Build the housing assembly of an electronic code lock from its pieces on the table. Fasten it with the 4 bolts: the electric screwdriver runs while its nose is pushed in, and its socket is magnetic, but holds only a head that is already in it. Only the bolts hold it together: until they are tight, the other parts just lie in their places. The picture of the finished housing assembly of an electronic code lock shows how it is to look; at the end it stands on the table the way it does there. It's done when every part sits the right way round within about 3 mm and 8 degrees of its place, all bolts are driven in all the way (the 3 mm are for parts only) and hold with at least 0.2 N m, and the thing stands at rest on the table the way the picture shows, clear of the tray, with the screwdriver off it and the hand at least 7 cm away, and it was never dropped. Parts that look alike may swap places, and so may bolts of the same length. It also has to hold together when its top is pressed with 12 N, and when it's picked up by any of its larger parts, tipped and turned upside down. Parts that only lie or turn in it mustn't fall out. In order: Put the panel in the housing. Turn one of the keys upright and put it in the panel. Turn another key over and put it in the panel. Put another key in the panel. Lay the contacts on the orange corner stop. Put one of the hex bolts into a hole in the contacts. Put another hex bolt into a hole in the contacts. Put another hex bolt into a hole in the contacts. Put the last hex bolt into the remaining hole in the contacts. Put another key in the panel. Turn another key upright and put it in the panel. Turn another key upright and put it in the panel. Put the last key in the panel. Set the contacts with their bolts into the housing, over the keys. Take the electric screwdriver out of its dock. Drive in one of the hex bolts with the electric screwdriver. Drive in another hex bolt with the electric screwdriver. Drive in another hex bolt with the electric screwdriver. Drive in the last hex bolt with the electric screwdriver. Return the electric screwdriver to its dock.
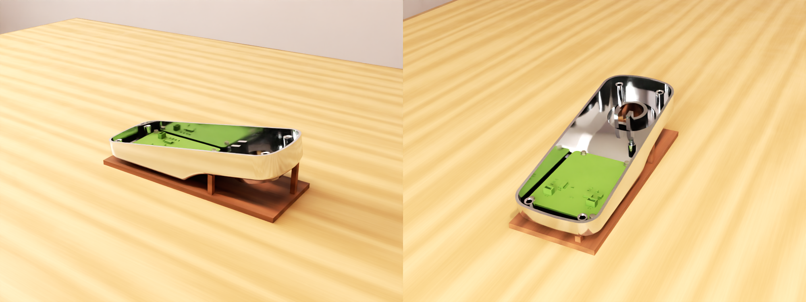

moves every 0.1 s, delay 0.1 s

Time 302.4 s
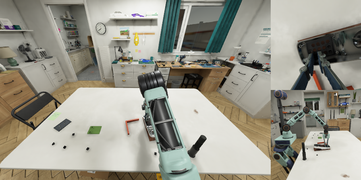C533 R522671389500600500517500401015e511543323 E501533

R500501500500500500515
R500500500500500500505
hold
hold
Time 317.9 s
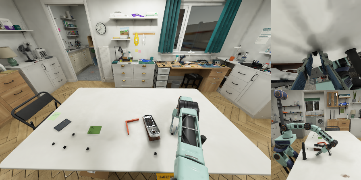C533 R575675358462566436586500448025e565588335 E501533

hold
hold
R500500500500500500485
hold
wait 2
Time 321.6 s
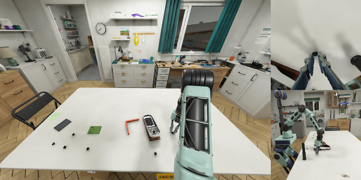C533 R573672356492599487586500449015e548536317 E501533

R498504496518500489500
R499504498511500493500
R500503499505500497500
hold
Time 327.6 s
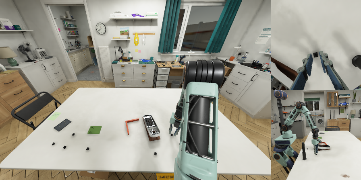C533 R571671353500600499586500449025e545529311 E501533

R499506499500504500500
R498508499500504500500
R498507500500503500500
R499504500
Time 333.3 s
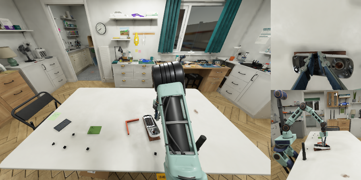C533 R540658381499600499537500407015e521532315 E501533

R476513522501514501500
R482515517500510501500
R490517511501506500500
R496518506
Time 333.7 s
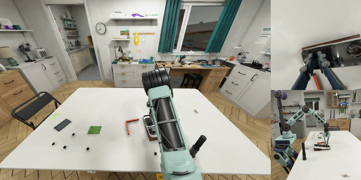C533 R531664389499600499518500402015e514540321 E501533

R499514502
R500507501
R500503500
hold
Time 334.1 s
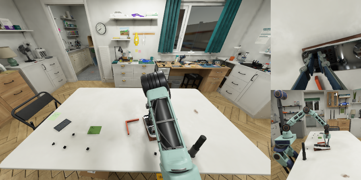C533 R530669391499600501517501402015e514543324 E501533

hold
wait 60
R500501500
R500502500
R500503499500501500500
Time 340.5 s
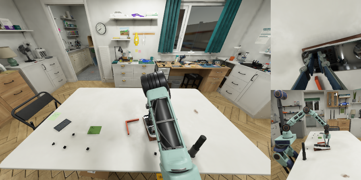C533 R530669390499600501517501402015e514544324 E501533

R500504499
R501504500
R501503500
R501502500
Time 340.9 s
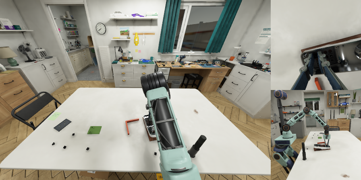C533 R531671390499600500517501401015e514544325 E501533

hold
R500501500500500500514
R500501500500500500505
R500500500
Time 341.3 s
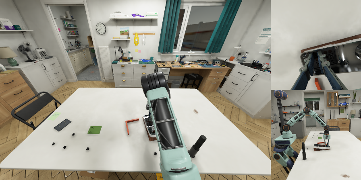C533 R531671390499600500517501401018e514545325 E501533

hold
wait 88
R500496500
R500492500
R499486499
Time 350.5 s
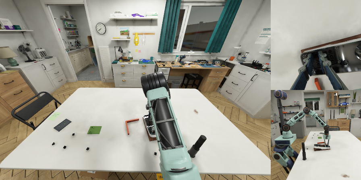C533 R531671390499600500517501401020e514544325 E501533

R497482498500499500505
R490480494500497500500
R482481490500496500500
R471486485499493500500
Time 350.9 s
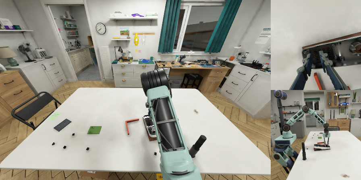C533 R529664389499600501519501402024e513540321 E501533

R463491481499490499500
R460495479499490499500
R459496479500490500500
R457498478500489500500
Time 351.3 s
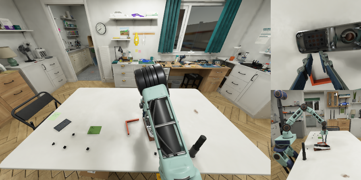C533 R514659382500600500531500405025e507533313 E501533

R453500477499488500500
R451500476499488500500
R452499476499488500500
R455499477500488500500
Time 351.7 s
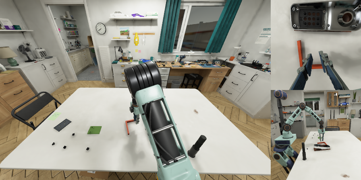C533 R495659372500600500546500411025e499530306 E501533

R457501477500489500500
R456501476499489500500
R454500474499488500500
R455500476500489500500
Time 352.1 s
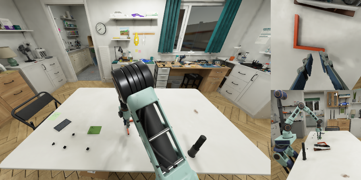C533 R475659361500600500561500421025e492528300 E501533

R457501478500489500500
R457500478499489500500
R456499477499489500500
R453500475500488501500
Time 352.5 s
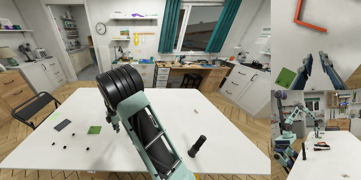C533 R456659352501600499574499432025e485529294 E501533

R454500476500488501500
R455500477500488500500
R457501478500489500500
R458505478500489501500
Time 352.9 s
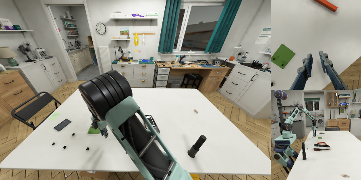C533 R436658341501600500585499447025e478531289 E501533

R457508477500489501500
R459513479500490500500
R462517481500490500500
R471520485500492501500
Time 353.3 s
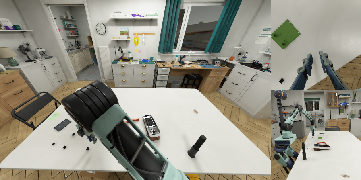C533 R418662332501600500592499461025e470537287 E501533

R481519491500495501500
R491516495
R496511498
R500505499
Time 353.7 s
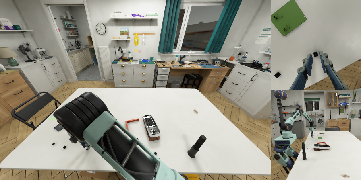C533 R409670327501600500595498469025e463545286 E501533

R500501500
hold
hold
hold
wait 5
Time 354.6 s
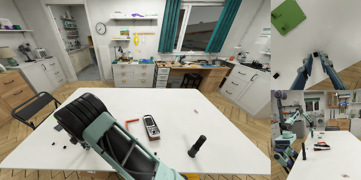C533 R409671327501600500595499469025e463545287 E501533

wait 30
R500501500
R500502500
R499504499
R499506499500501500500
R499507499
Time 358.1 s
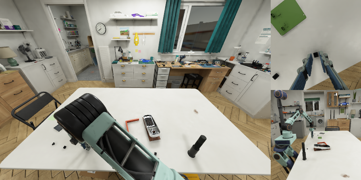C533 R409672327501600500595499468025e463546287 E501533

R500506500
R500504500
hold
hold
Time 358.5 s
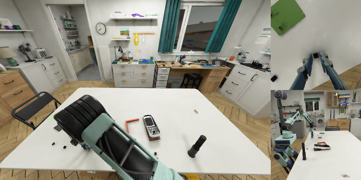C533 R409675327501600500595499468025e462547287 E501533

hold
R500499501500500500485
hold
R500500500
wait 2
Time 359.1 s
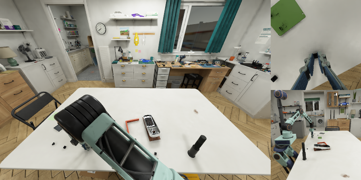C533 R409674327501600500595499468015e462547287 E501533

R500500500500500500495
R500500500500500500504
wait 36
R501497500
R502493501
R507484503500502500500
R514477506500504500500
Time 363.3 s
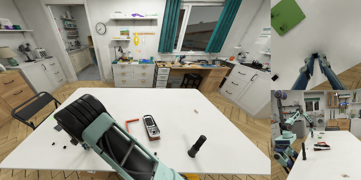C533 R409673327501600500595499468015e462546287 E501533

R523471511500506500500
R531471515499508500500
R538476519499510499500
R542484521500512499500
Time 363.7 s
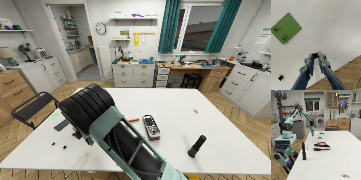C533 R418662331500600500592500460015e470537286 E501533

R544492522500512499500
R546496523500512500500
R547499524500512500500
R548499524500513499500e515494507
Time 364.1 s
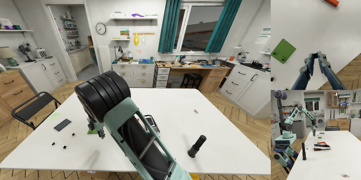C533 R437657341500600500583500444015e479530289 E501533

R547498524500513499500
R546498523500513499500
R546500523500512500500
R547501524500513500500
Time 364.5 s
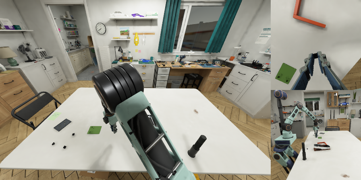C533 R457656351500600499571499429015e486527293 E501533

R547502524500513500500
R547501525500513499500
R546500524501512499500
R546499524501512500500
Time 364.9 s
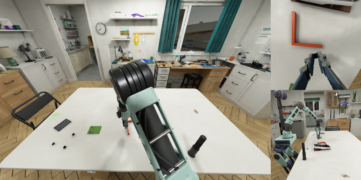C533 R478657361500600499556499417015e493527299 E501533

R547499525500513500500
R546499525500513500500
R545501524500512500500
R546503523501512500500
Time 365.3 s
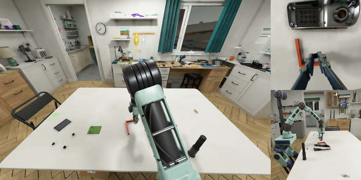C533 R498656372500600499539499408015e500529305 E501533

R543506522501512500500
R539509520501511500500
R532513516501508500500
R523516512500506499500
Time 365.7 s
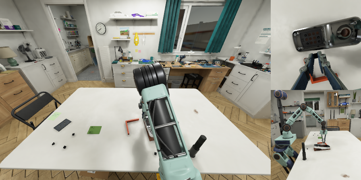C533 R516659381499600500522500402015e507533314 E501533

R512518507
R504519503501501500500
R501515500
R500509499
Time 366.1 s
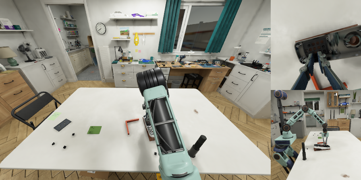C533 R523666385500600500516500401015e510539319 E501533

R499504500
R499502500
hold
hold
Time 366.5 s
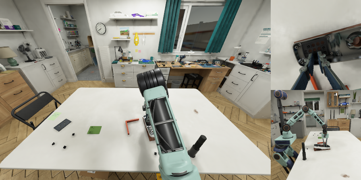C533 R523669385499600500517500401015e510540320 E501533

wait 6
R500500500499500500500
hold
hold
hold
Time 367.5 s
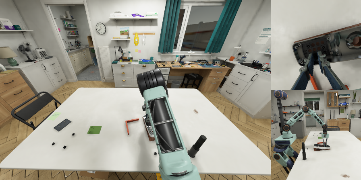C533 R523669385499600499517500401015e510540321 E501533

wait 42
R500501500
R500502500501499500500
R500504500
R500505499
R501504500
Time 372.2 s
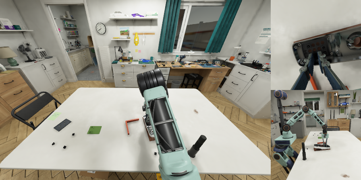C533 R523670385499600500517500402015e510540321 E501533

R501502500
hold
R500501500500500500514
R500501500500500500505
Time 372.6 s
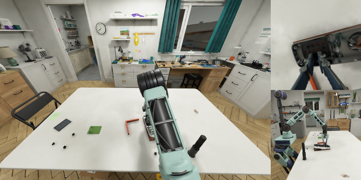C533 R523671385499600500517501402015e510541321 E501533

hold
hold
hold
hold
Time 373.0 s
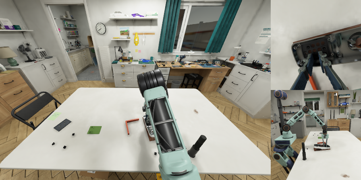C533 R523671385499600500517501402020e510541321 E501533

hold
hold
hold
hold
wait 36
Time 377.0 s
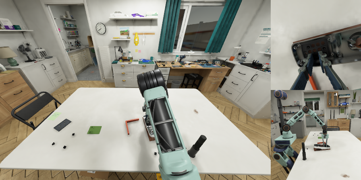C533 R523671385499600500517501402020e510541321 E501533

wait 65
R500496500
R500491499
R500483499
R500475500
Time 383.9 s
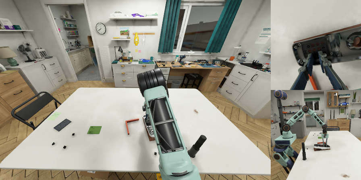C533 R523669384499600500517500402020e510540320 E501533

R500474500
R500481500
R500490500
hold
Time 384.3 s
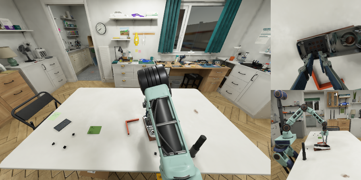C533 R523659384499600501517501402020e510535316 E501533

R500499500
R500500500
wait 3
B500501500
B500504500
B500507500
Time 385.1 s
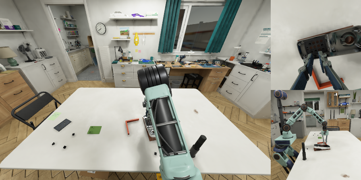C533 R523659384499600500517501402020e510535316 E501533

B500510500
B500512500
B500515500
B500518500
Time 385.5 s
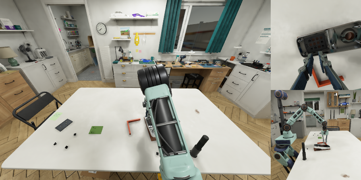C533 R523659384499600500517501402020e510535316 E501533

B500521500
B500523500
B500525500
B500527500
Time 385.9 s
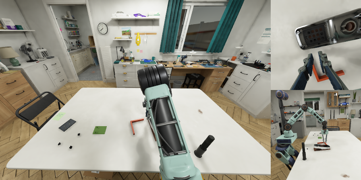C533 R523659384499600500517501402020e510535316 E501533

B500530500
B500532500
B500533500
B500535500
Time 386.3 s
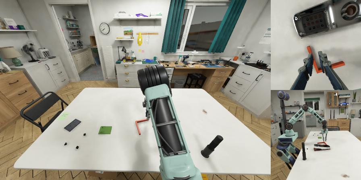C533 R523659384499600500517501402020e510535316 E501533

B500536499
B500537499
B501538500
B501539500
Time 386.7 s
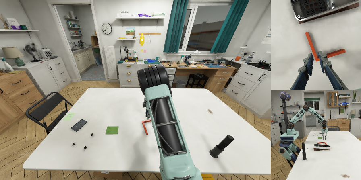C533 R523659384499600500517501402020e510535316 E501533

B500539500
B500540500
B500540500
B500540500
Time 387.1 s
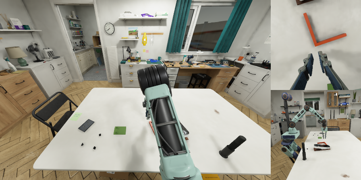C533 R523659384499600500517501402020e510535316 E501533

B500540500
B500539500
B500538500
B500537500
